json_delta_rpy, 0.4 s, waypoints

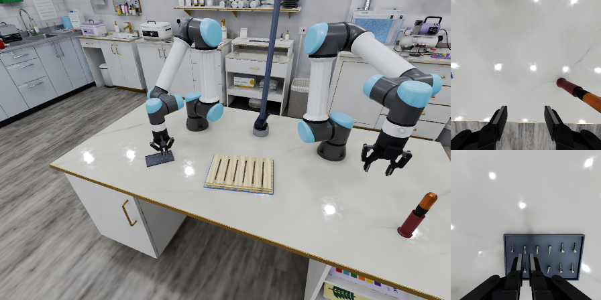R 435 -418 50, 0 0 -100, 70 -72 0, 9. L 471 533 260, 0 1 -100, -3 100 1, 58. Camera 1223 292 805, -73 -32 -60, -39 92 -3

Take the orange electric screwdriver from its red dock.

{"right": {"grip": 0.11}, "left": {"position": {"x": 15.6, "y": 162.1, "z": 1.9}, "rotation": {"roll": -0.6, "pitch": 0.0, "yaw": -2.6}}}
